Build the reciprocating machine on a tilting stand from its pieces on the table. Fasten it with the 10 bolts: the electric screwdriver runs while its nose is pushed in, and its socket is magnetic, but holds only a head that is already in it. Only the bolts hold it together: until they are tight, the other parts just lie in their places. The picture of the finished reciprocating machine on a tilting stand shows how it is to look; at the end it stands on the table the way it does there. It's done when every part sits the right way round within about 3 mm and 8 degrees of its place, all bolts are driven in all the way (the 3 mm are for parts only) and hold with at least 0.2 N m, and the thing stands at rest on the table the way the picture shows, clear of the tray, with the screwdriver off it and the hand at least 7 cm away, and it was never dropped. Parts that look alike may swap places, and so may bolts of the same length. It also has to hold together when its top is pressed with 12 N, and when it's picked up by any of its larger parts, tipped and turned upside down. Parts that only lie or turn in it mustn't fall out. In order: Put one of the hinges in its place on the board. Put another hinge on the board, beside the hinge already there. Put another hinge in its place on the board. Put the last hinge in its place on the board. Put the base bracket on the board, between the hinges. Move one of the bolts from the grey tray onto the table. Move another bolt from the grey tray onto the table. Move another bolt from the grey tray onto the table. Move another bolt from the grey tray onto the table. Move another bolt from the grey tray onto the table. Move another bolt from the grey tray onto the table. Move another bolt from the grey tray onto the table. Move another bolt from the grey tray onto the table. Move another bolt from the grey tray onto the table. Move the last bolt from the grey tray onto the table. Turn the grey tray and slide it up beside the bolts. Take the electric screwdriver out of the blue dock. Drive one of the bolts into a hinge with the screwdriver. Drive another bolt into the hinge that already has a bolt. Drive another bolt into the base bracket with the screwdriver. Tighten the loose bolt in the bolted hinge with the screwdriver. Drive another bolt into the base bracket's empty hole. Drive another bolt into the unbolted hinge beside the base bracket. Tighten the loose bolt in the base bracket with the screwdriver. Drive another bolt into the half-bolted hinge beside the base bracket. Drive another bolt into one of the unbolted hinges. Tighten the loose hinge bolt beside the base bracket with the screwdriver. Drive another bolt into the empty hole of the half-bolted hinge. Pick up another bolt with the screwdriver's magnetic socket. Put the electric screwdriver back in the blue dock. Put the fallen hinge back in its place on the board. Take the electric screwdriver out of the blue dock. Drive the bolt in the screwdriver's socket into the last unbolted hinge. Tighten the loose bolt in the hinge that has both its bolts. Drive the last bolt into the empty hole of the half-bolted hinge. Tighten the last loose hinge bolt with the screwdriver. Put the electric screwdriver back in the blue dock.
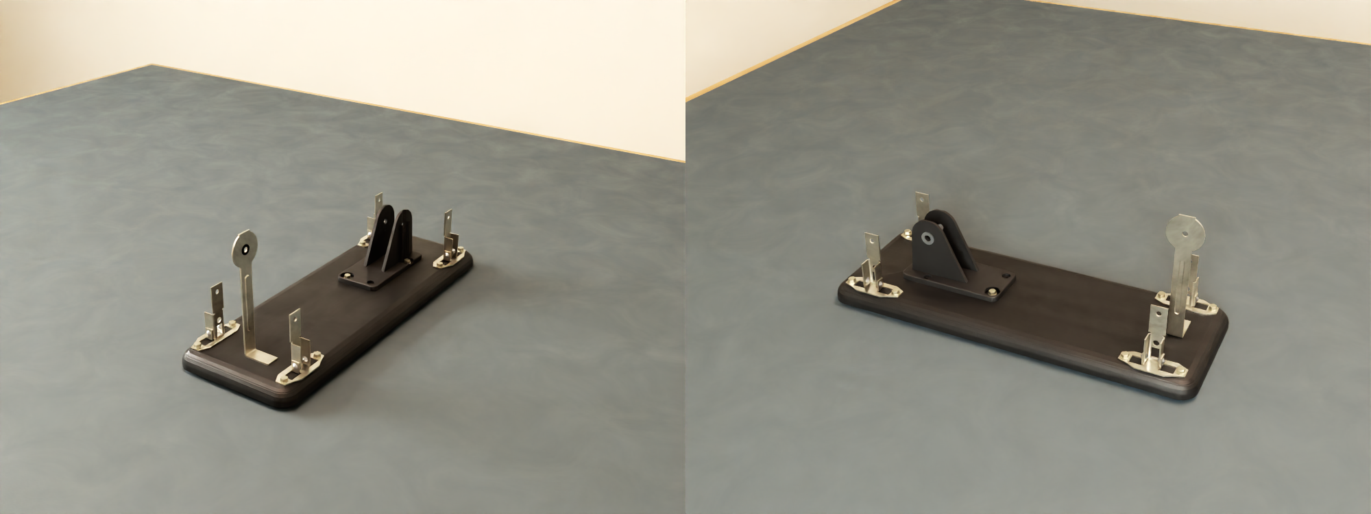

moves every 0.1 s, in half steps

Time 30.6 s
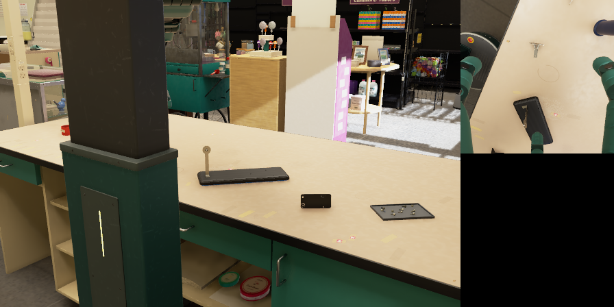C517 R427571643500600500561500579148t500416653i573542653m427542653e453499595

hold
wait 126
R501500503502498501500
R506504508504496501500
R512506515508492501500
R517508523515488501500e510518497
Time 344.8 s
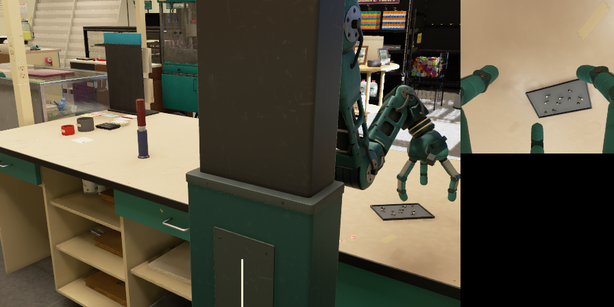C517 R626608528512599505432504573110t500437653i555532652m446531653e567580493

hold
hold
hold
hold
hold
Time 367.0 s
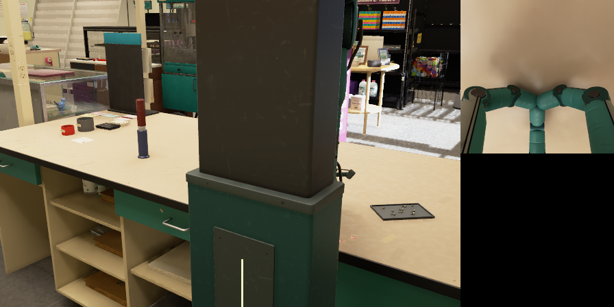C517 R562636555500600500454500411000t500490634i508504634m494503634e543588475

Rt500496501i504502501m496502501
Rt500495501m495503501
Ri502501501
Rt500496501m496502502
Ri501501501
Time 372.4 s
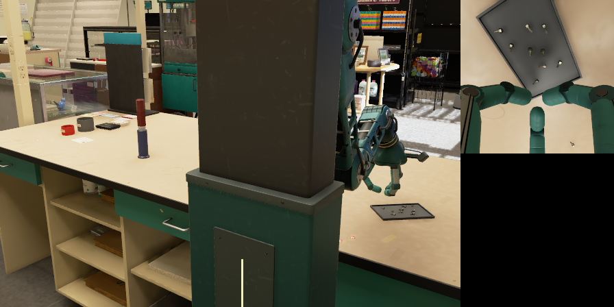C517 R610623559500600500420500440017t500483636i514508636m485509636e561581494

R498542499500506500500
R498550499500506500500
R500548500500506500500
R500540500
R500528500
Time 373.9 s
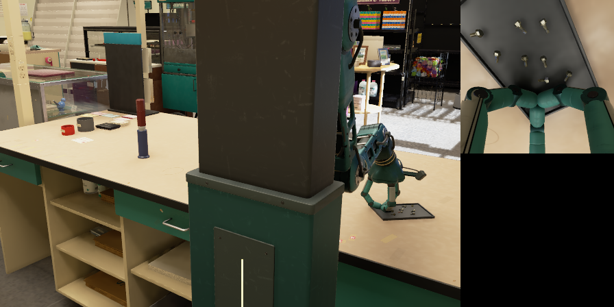C517 R610635559500600501417500444002t500492636i508504636m491505636e560582493

Rt500501498i497498497m502499497
hold
Ri498499498m502499499
R499502497i498499499
R499490497e499484497
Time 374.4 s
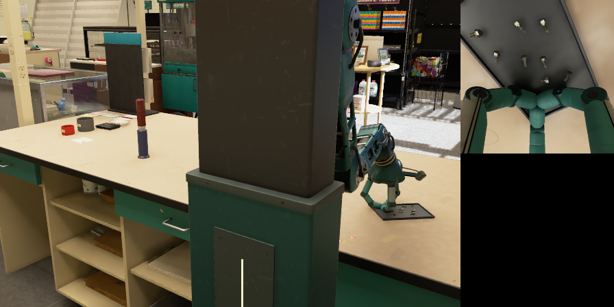C517 R610635559500600501417500444002t500491635i507504635m491505635e560582493

R501472498500500500500e499466497
R502454501e500452500
R500444500e500444500
R500438500e500436500
R500434500e498428499
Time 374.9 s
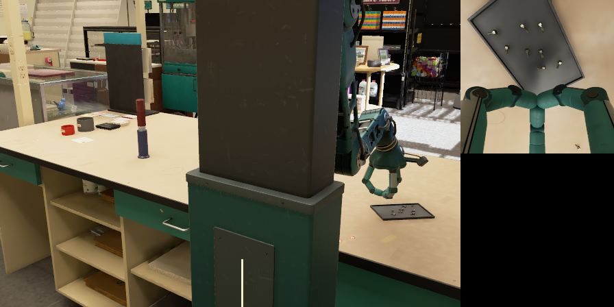C517 R610623559500600501417500444001t500491635i507504636m491505635e560571493

R500436500e498422499
R500442500e499418497
R498448499e497418497
R498460499e497426497
R500474500t500501500e498438495
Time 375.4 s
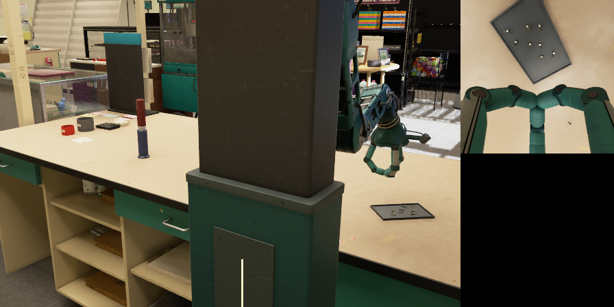C517 R610608559499600500417500444001t500491635i507504636m491505635e560558494

Re498458495
hold
Rt500502499m502498499
hold
hold
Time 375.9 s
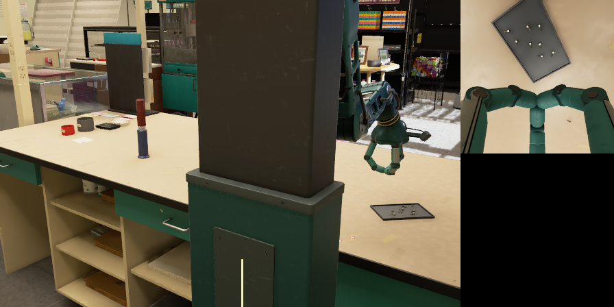C517 R610607559500600501417500444001t500491636i507504635m491505636e560553493

Rm502498498
Rm502498498
Rm502498498
Rm502498498
Rm502498498
Rm502498498
Rm502498498
R496500499499504502500t500503498i497498498m504497497
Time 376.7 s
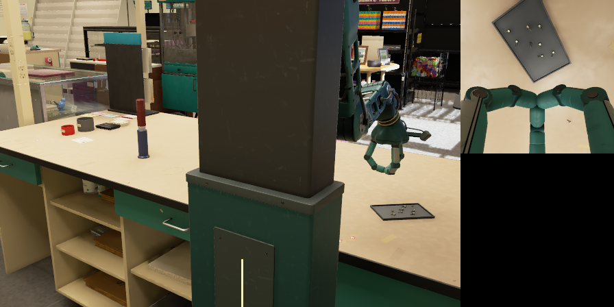C517 R610607559499600501417500445001t500491636i507504635m491505636e560553493

R491504497500510506500m504497497
R484510497500516513500m504497497
R479514495500522519500i497498498m504497497
R473514493501528522500i497498498m504497497
R471516492499530521500i497498498m504497497
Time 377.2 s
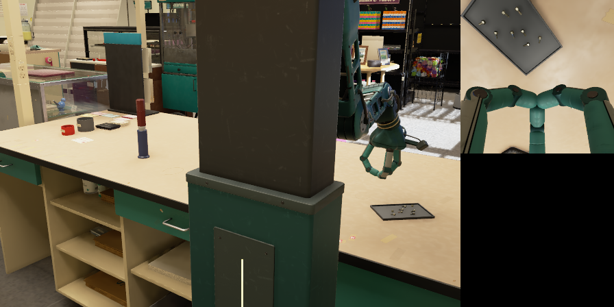C517 R604610557485599502409487462001t500491636i507504635m491505636e560552494

R469518491497530520500i497498498m504497497
R469516491497532520500i497498498m504497497
R469516491498532518500i497498498m504497496
R471518492497534516500i497498498m504497496
R469518493495534515500i497498498m504496496
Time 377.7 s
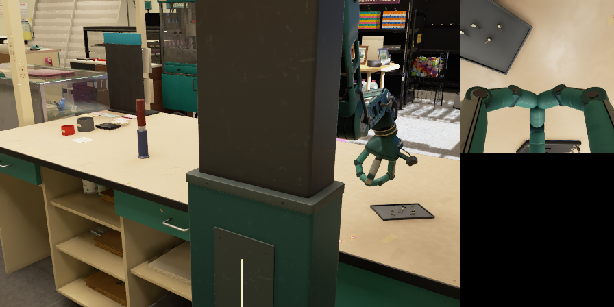C517 R596614555471596506405472488001t500491636i507504635m491505636e560552494

R469518493493534513500
R469516493492534510500m504496496
R467518492490534509500m504496496
R469516493491536507500m504496496
R469516491490536505500m504496496
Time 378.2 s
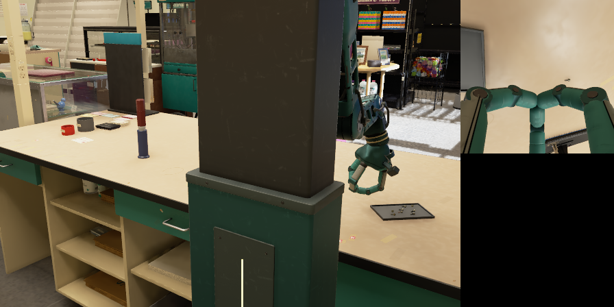C517 R587619553465593510409464521001t500491636i507504635m491505636e559553494

R467516491490536503500m504496496
R467516492489534500500m504496497
R466516494488534498500m504496497
R468516495489536496500t500504497m504496496
R467518492489536496500m504496496
